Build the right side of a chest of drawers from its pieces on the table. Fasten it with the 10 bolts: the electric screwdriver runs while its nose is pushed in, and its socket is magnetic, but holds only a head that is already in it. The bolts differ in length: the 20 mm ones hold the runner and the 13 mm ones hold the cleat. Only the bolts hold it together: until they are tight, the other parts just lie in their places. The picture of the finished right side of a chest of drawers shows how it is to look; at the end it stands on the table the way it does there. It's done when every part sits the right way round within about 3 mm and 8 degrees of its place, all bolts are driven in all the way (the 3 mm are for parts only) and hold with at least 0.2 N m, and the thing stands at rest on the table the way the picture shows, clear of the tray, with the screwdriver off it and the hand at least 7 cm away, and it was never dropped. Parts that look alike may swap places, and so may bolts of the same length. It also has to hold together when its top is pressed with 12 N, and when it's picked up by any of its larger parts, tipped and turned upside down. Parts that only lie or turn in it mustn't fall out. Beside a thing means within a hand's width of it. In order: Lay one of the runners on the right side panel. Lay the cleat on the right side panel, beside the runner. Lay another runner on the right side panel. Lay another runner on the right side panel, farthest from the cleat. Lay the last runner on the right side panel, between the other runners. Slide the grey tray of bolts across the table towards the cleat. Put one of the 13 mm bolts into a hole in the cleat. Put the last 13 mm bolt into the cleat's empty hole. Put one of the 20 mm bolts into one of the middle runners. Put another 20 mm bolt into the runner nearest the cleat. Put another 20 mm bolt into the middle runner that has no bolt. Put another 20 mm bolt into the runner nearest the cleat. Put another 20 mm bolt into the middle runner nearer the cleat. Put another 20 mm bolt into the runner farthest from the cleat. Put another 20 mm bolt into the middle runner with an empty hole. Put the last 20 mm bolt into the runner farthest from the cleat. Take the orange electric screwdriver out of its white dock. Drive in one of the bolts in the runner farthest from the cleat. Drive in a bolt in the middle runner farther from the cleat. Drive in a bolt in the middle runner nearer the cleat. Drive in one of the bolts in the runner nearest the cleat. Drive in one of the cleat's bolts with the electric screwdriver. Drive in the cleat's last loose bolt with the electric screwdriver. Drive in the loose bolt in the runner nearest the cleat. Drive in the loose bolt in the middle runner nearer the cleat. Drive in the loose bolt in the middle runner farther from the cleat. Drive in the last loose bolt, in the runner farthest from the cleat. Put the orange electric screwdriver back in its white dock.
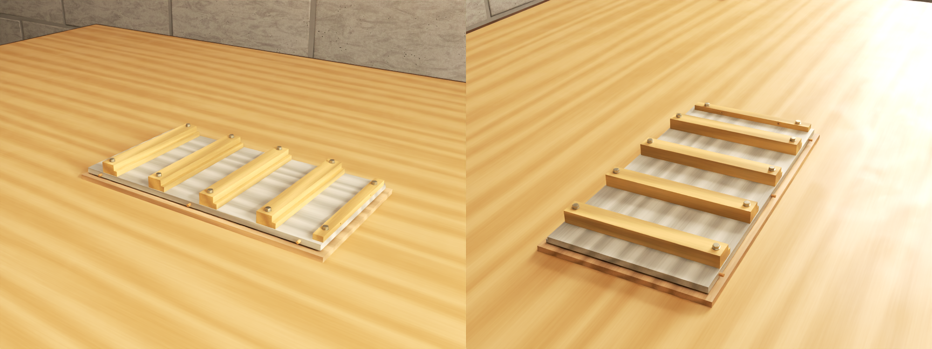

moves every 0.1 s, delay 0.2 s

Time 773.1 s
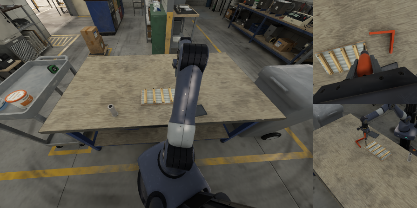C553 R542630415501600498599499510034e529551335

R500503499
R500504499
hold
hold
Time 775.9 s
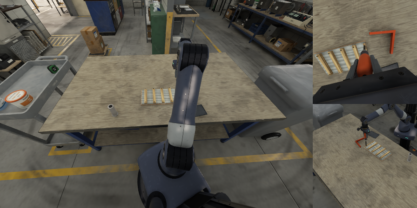C553 R542632415501600498599499510034e529551335

hold
R500504499
hold
R500504499
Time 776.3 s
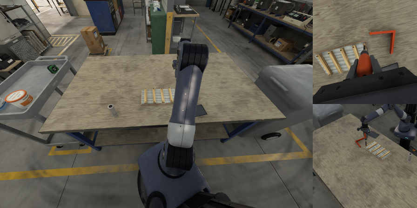C553 R542632415501600498599499511034e529551335

hold
hold
hold
hold
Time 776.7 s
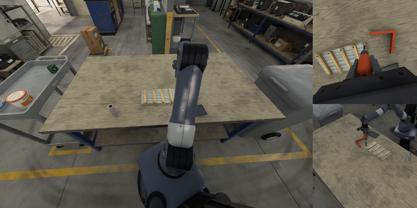C553 R542632415501600498599499511034e529551335

hold
hold
R500504499
hold
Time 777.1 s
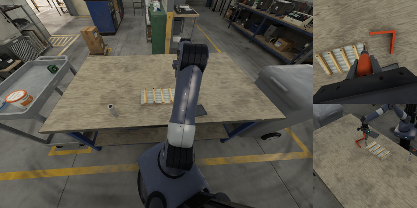C553 R542632415501600498599499511034e529551335

hold
hold
R496503499499500497500
R490502499499500493500
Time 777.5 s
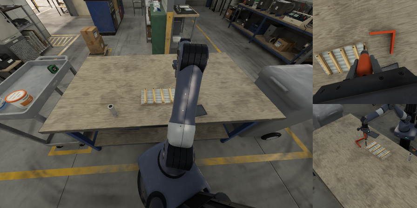C553 R542632415501600498599499511034e529551335

R484503500498500487500
R480505500497500484500
R478507501497500483500
R477508501497500483500
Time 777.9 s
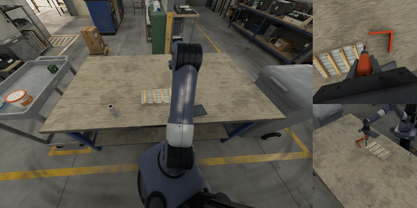C553 R537632415515599496598485511034e525551336

R478509501497500484500
R482509500498500486500
R489507500498501492500
R494504500499501496500
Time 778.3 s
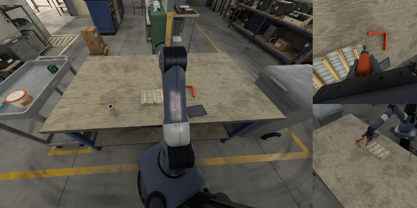C553 R530636416541591494591460514034e517557340

R497501499
R497497499
R495492500499500502500
R494486500500500503500
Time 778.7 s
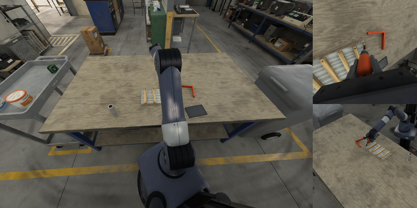C553 R527637417548588493588454513034e513560341

R498484501501500508500
R504483502502500516500
R509485502502500520500
R510488501502500519500
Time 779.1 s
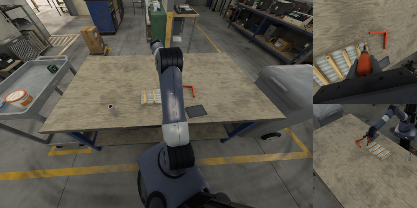C553 R525632417538592493592463513034e514559340

R509491501502500517500
R508493501502500515500
R506494501501500512500
R503495500501500509500
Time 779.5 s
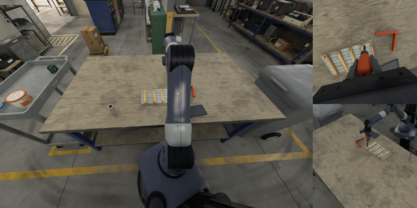C553 R527626418511599495599489511034e519553338

hold
hold
hold
hold
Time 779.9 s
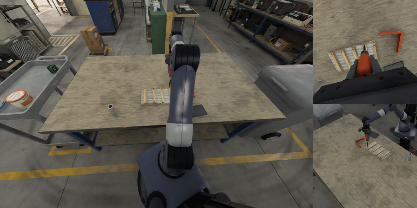C553 R528624419500600497599500511034e523552337

hold
hold
hold
hold
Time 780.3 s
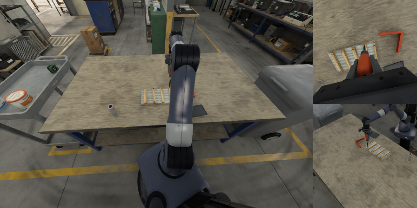C553 R528624419501600497599500511034e523552337

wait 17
R500501496
R499503494
R499504495
R500504497
R500504498
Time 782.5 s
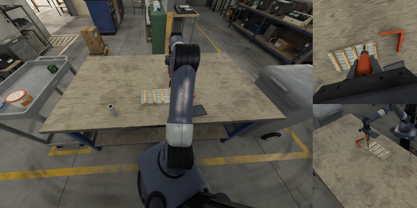C553 R528626417501600497599500511034e523551336

R500503498
R500504499
R501505499
hold
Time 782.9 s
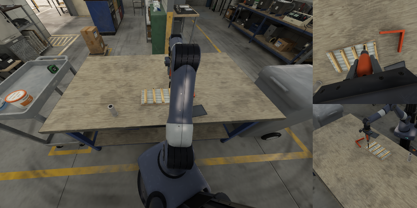C553 R528627417501600497599500511034e523551336

hold
R500503499
R500504499
hold
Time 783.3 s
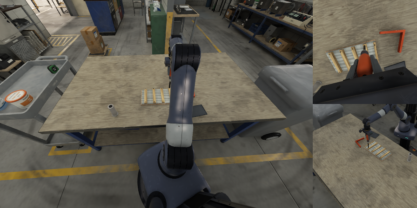C553 R528628417500600497599500511034e523551336

hold
hold
R500504499
hold
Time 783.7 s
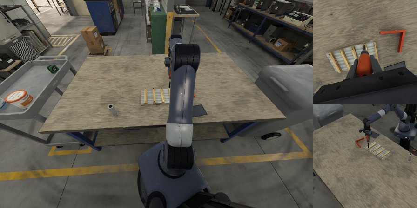C553 R528628417501600497599500511034e523551336

R500504499
hold
R500504499
hold
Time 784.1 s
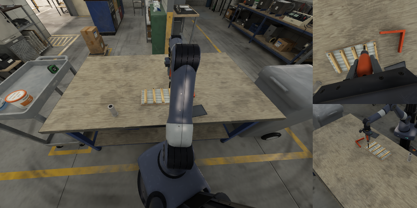C553 R528628417501600497599500511034e523551337

hold
R500504499
hold
R501504499
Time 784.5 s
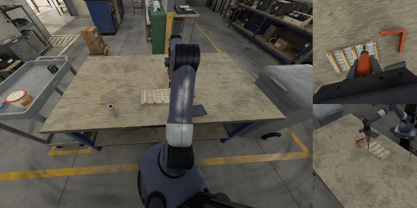C553 R528629417501600497599500511034e523551337

hold
R500504499
R500505499
hold
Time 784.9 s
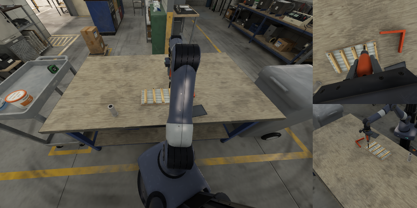C553 R528629417500600497599500511034e523551337

hold
hold
hold
hold
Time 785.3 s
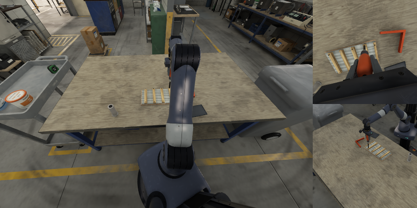C553 R528629417501600497599500511034e523551337

hold
hold
R500505499
hold
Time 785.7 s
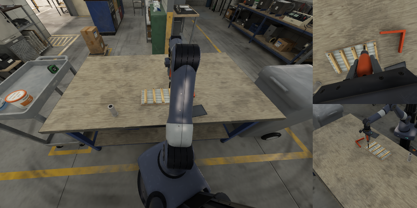C553 R528629417501600497599500511034e523551337

R500504499
hold
hold
R500505499
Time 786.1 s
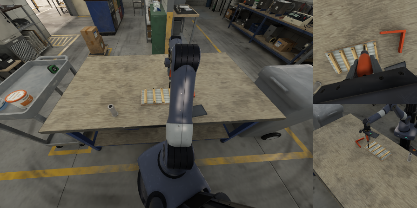C553 R528629417501600497599500511034e523551337

hold
R500504499
hold
hold
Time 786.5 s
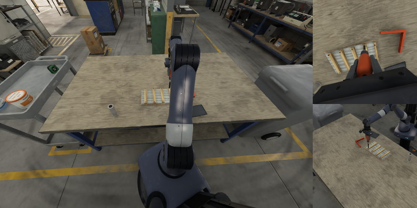C553 R528630417501600497599500511034e523552337

R500505499
hold
R501504499
hold
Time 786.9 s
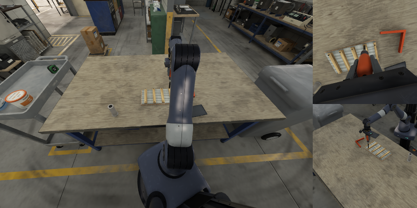C553 R528630417501600497599500511034e523552337

R500504499
hold
R500505499
hold
